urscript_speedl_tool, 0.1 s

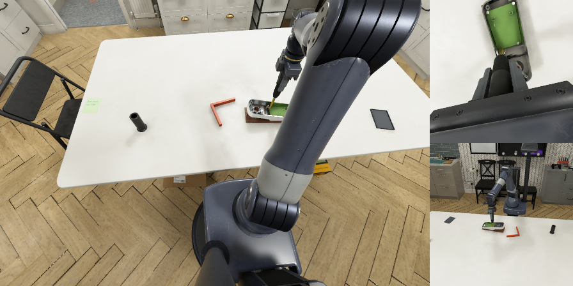R 268 505 536, -1 100 0, -1 0 -100, 30. Base. Camera 676, 0 88 47, 100 0 0

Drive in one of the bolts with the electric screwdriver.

speedl(in_tool([0.000, 0.001, 0.010, 0.00, 0.00, 0.00]), a=5)
rq_move(255)
set_base([0.000, 0.000, 0.00])
